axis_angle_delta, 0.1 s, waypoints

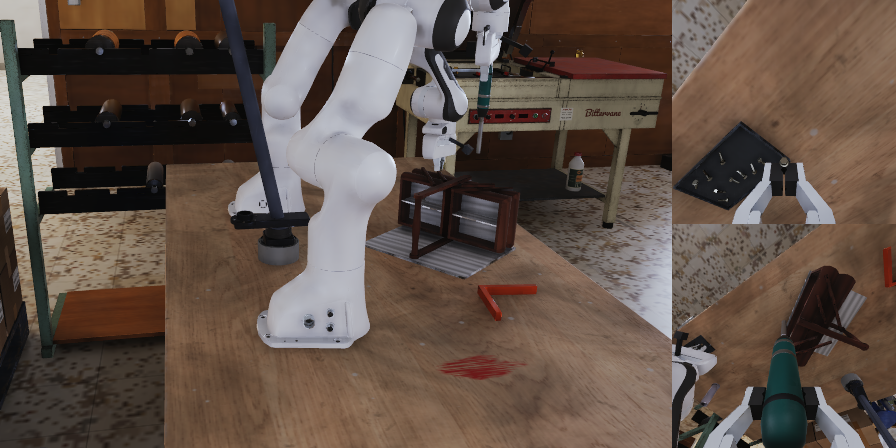R 548 108 425, 1 0 -100, -52 -86 0, 31. L 593 491 75, -4 -12 -99, -68 -72 12, 2. Camera -231 -1581 674, 22 91 -34, 98 -22 3

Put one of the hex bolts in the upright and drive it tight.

right position: -0.3 -0.2 0.8; rotation: -0.01 0.01 -1.00 8.2; gripper: 0.0
left position: -0.7 -2.9 1.1; rotation: -0.76 0.16 -0.63 8.4; gripper: 0.0
